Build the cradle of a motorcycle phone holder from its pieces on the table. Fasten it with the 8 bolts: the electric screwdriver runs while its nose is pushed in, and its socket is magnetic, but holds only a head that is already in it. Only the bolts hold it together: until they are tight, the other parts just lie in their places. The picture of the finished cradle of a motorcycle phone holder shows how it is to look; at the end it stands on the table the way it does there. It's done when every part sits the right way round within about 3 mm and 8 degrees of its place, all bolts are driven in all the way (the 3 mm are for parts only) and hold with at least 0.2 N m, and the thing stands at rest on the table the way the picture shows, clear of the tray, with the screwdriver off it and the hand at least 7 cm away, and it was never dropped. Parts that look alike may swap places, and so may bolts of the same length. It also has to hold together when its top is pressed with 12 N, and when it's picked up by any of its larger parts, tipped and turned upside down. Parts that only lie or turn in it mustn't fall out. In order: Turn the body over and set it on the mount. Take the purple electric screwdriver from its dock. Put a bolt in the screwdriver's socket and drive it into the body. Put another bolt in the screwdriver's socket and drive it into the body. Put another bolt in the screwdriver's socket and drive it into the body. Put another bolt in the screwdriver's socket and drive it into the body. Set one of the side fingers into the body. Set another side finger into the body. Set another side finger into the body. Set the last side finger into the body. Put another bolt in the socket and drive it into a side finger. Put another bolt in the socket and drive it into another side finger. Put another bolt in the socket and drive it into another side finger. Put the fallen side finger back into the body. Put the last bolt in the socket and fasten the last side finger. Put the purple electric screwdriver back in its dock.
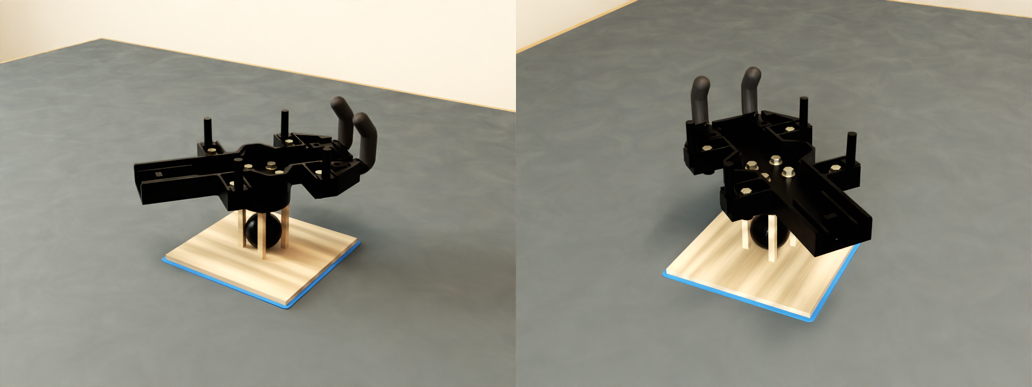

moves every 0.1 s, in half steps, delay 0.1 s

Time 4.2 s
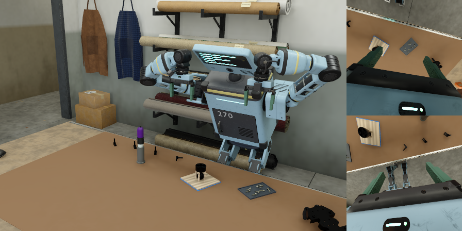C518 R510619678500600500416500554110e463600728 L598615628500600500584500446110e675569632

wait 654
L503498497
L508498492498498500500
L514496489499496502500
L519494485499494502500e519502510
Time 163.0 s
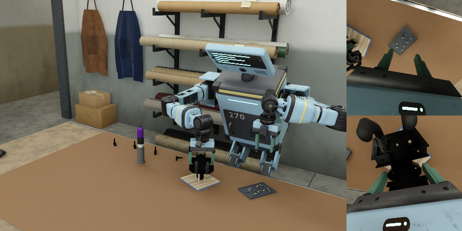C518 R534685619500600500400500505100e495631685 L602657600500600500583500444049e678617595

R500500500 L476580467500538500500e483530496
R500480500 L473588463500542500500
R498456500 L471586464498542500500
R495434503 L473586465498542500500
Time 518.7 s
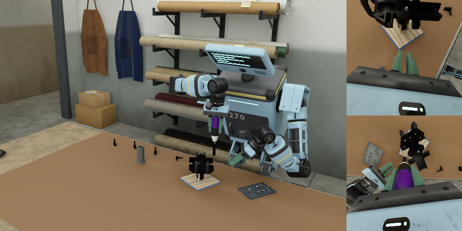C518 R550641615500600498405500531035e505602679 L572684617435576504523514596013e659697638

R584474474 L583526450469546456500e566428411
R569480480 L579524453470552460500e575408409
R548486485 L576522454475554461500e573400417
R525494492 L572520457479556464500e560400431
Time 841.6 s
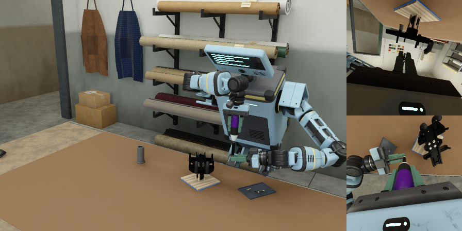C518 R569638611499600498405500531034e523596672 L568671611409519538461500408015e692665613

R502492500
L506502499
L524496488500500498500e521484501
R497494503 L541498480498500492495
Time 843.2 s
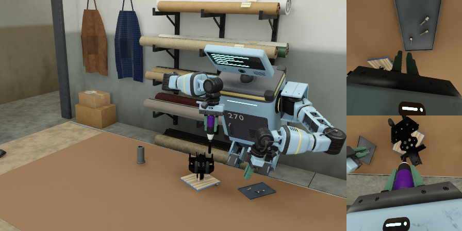C518 R544645628499600498405500531034e496600688 L584691598478597509508511401013e675643598

R500506500 L510518490490472465500
R500504502 L506510492493482477500
L503504497495490489500
hold
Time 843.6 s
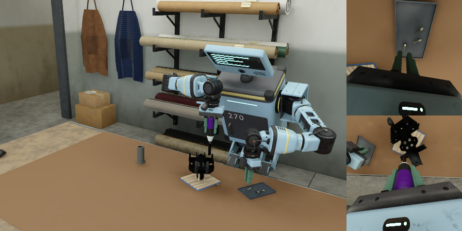C518 R544646628499600498405500530034e496601688 L586694596500600500527500404013e664642596

hold
L500500500
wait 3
R502498500
hold
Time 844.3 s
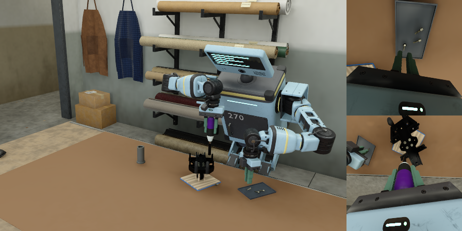C518 R544646628500600498405500531034e496601688 L586695596501600500528500404013e663642596

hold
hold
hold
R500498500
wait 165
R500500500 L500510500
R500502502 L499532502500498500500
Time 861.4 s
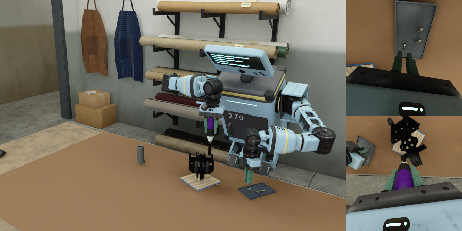C518 R544646628499600498405500531034e496602688 L586695596501600500528500404013e663642596

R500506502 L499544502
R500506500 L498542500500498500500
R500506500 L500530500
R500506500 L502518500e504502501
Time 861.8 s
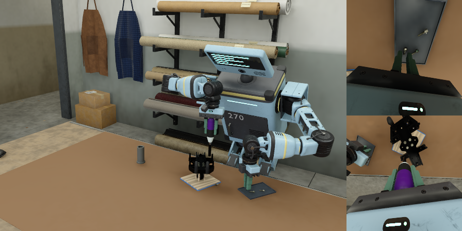C518 R544648628500600498405500531034e496602688 L586703596501600500529500404013e663645597

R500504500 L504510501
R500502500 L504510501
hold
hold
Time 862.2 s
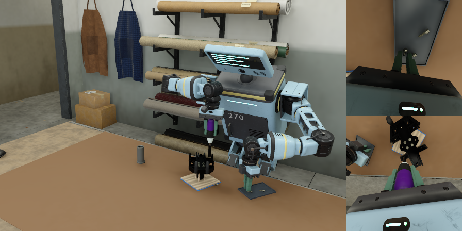C518 R544649628500600498405500531034e495603688 L586704596500600499529499404013e663645597

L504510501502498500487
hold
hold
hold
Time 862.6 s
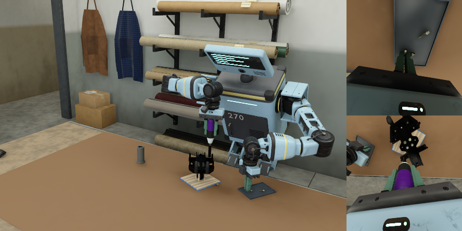C518 R544649628500600498405500531034e495603688 L586704596500600500530500405004e664646597

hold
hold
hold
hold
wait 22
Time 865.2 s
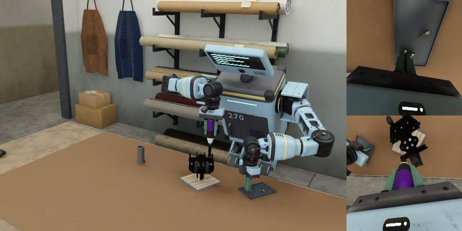C518 R544649628499600498405500531034e495603688 L586704596500600500530500405004e664646597

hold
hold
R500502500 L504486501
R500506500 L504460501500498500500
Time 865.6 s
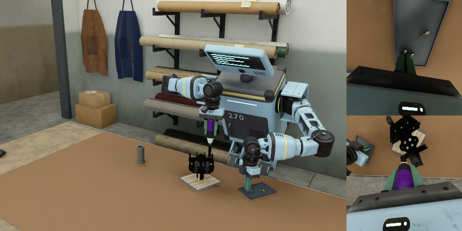C518 R544649628499600498405500531034e495603688 L587704596500600500530500405004e664646597

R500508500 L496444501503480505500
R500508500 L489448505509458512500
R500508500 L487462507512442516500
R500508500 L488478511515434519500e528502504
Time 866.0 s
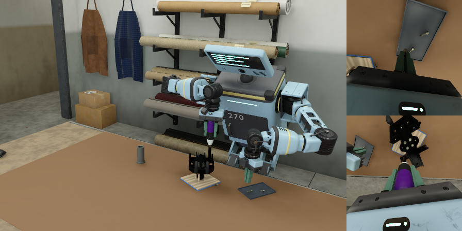C518 R544651628500600498405500531034e495604688 L585694597494600503549506413004e665643596

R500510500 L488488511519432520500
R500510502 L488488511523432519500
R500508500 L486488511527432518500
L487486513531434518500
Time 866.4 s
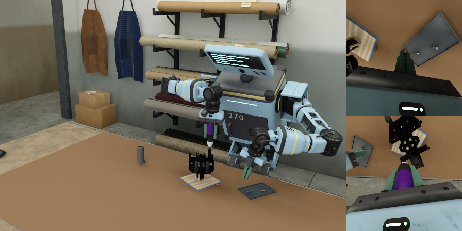C518 R544653628499600498405500531034e495605688 L583691599476597510583526451004e672645598

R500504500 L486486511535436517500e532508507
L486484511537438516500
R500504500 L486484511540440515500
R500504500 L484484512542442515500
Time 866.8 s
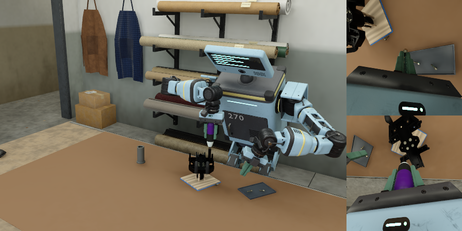C518 R544654628499600497405500531034e495606688 L580687602458589519590543503004e678647599

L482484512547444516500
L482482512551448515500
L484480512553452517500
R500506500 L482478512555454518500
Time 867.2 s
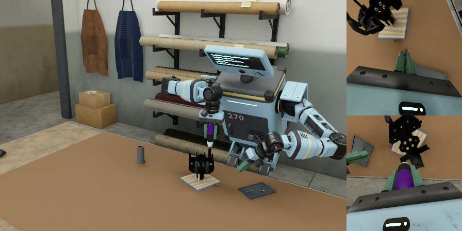C518 R544654628499600497405500531034e495605688 L576683605439574527574541553004e684651602

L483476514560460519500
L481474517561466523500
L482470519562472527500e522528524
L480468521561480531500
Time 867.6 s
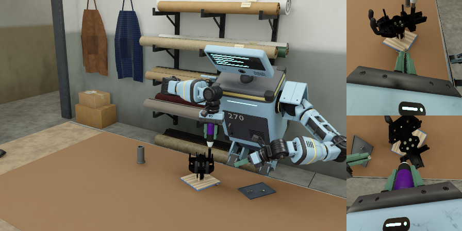C518 R544654628499600497405500531034e495606688 L572678608420549535548519586004e690656607

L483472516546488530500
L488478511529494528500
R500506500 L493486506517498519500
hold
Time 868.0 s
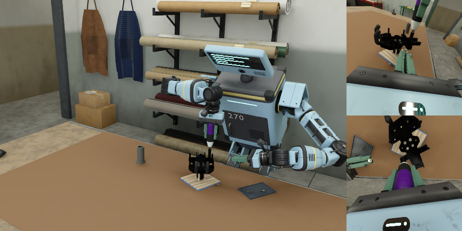C518 R544654628499600497405500531034e495605688 L569672611410520538539500592004e692665612

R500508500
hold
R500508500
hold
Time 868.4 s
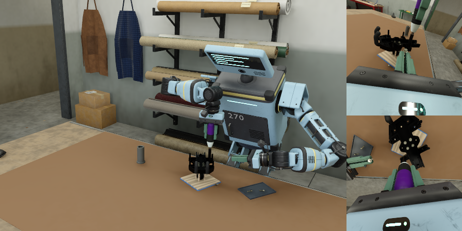C518 R544654628499600497405500531034e495606688 L569672611410518539539500592004e692666613

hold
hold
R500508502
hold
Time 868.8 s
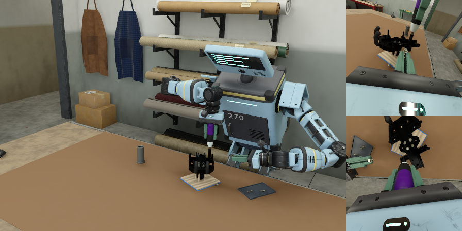C518 R544654628499600497405500531034e495606688 L569672611410518539539500592004e692666613

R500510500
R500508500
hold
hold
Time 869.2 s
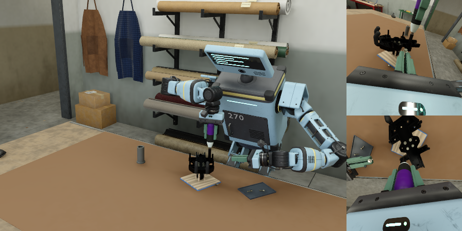C518 R544654628499600497405500530034e495606688 L569672611410518539539500592004e692666613

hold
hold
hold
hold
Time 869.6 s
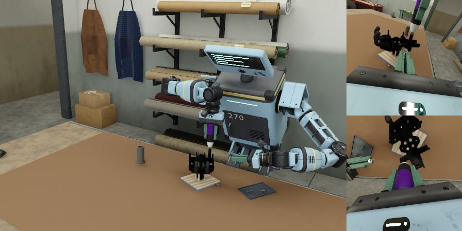C518 R544654628499600497405500531034e495606688 L569672611410518539539500592004e692666613

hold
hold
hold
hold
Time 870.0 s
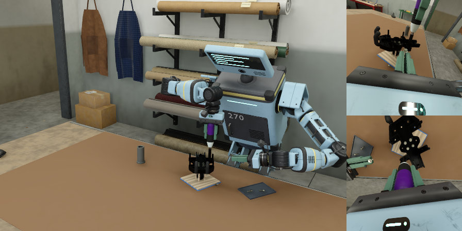C518 R544654628499600497405500531034e495606688 L569672611410518539539500592004e692666613

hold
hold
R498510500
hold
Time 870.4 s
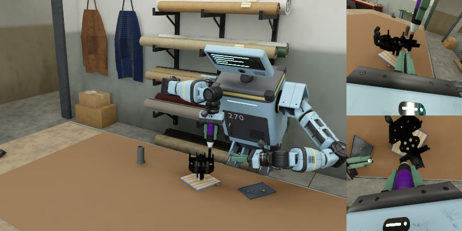C518 R544654628499600497405500530034e495606688 L569672611410518539539500592004e692666613

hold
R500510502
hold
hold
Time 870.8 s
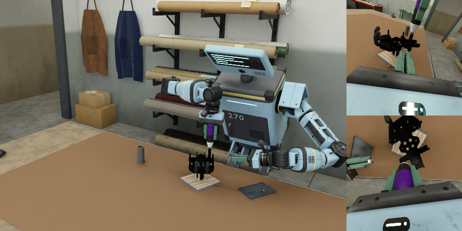C518 R544654628499600497405500531034e495606688 L569672611410518539539500592004e692666613

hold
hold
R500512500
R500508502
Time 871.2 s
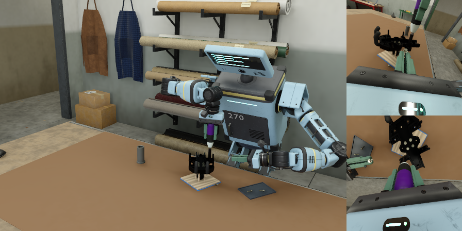C518 R544654628499600497405500531034e495606688 L569672611410518539539500592004e692666613

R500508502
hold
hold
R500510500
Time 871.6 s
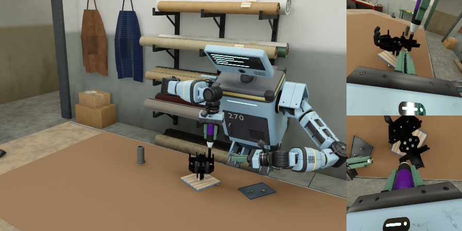C518 R544654628499600497405500531035e495606688 L569672611410518539539500592004e692666613

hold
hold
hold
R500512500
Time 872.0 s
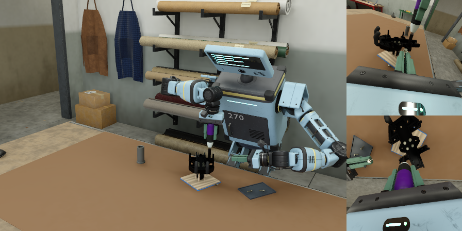C518 R544654628499600497405500531035e495606688 L569672611410518539539500592004e692666613

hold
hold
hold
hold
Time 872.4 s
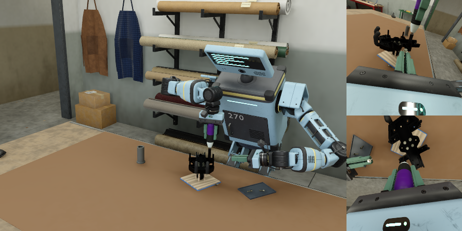C518 R544654628499600497405500530035e495606688 L569672611410518539539500592004e692666613

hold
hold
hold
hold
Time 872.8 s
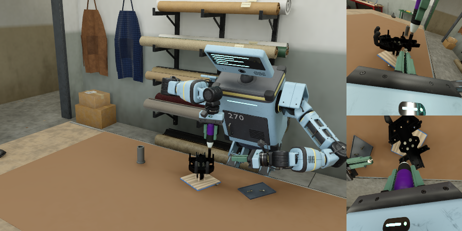C518 R544654628499600497405500531035e495606688 L569672611410518539539500592004e692666613

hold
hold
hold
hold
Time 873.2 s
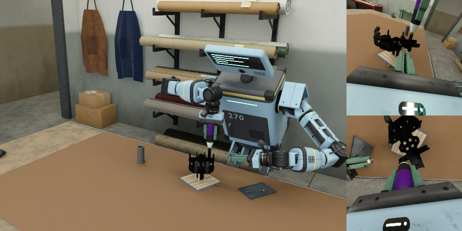C518 R544654628499600497405500531035e495606688 L569672611410518539539500592004e692666613

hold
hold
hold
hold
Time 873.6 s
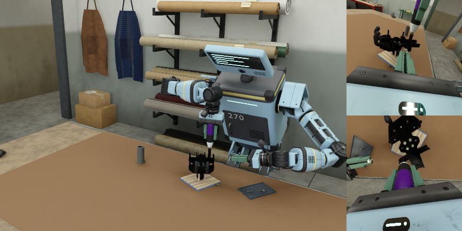C518 R544654628499600497405500531035e495606688 L569672611410518539539500592004e692666613

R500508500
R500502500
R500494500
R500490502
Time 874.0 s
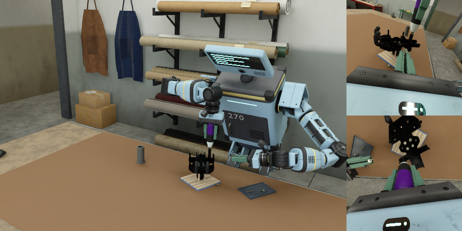C518 R544654628499600497405500531035e495606688 L569672611410518539539500592004e692666613

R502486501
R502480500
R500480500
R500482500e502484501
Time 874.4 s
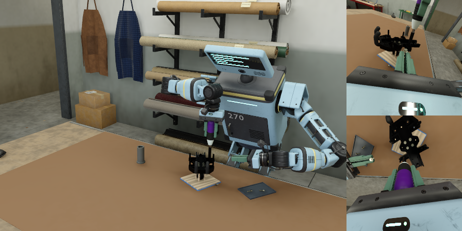C518 R544651628499600498405500531035e495605688 L569672611410518539539500592004e692666613

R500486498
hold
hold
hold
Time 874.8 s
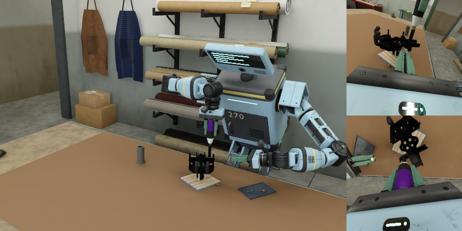C518 R544649628500600498405500531035e495603688 L569672611410518539539499592004e692665614

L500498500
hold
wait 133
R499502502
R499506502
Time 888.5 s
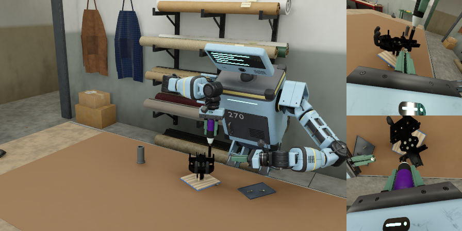C518 R544649628499600498405500530035e495603688 L569672611410518539539500592004e692665614

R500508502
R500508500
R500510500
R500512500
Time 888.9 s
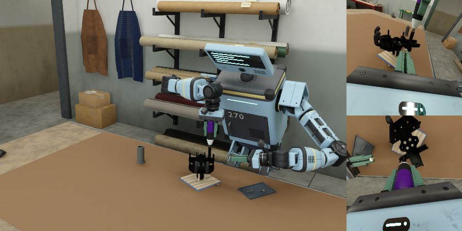C518 R544651628500600498405500531035e495603688 L569672611410518539539500592004e692665614

R500512500
R500510500
hold
hold
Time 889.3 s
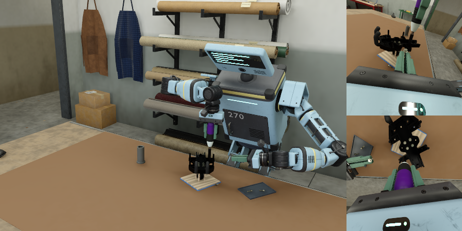C518 R544653628499600498405500531035e495605688 L569672611410518539539500592004e692665614

R500504500
hold
hold
R500504500
hold
R500506500
hold
R500506500
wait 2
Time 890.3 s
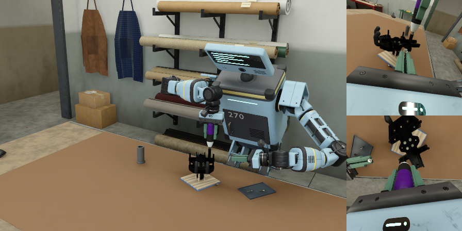C518 R544654628499600497405500531035e495605688 L569672611410518539539500592004e692665614

R500506500
hold
R500506502
hold
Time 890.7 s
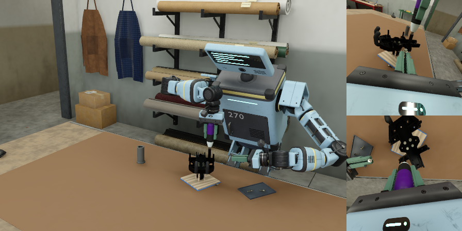C518 R544654628499600497405500530035e495605688 L569672611410518539539500592004e692665614

R502506500
R502508500
hold
hold
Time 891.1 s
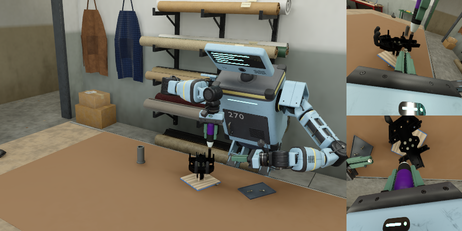C518 R544654628499600497405500531035e495605688 L569672611410518539539500592004e692665614

R500508500
hold
hold
hold
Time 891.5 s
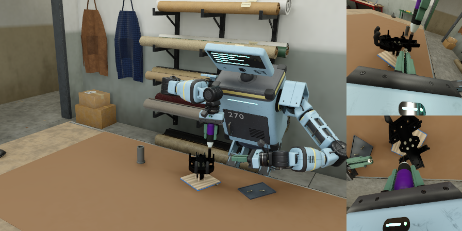C518 R544654628499600497405500531035e495605688 L569672611410518539539500592004e692665614

hold
hold
hold
hold
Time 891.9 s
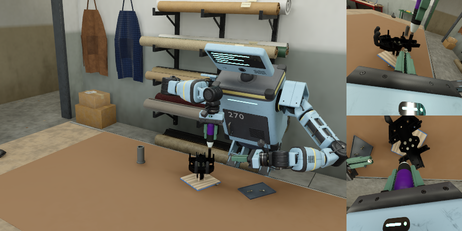C518 R544654628499600497405500531035e495605688 L569672611410518539539500592004e692665614

hold
hold
hold
hold
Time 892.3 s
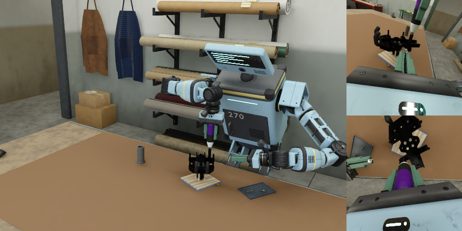C518 R544654628499600497405500531035e495605688 L569672611410518539539500592004e692665614

hold
hold
hold
hold
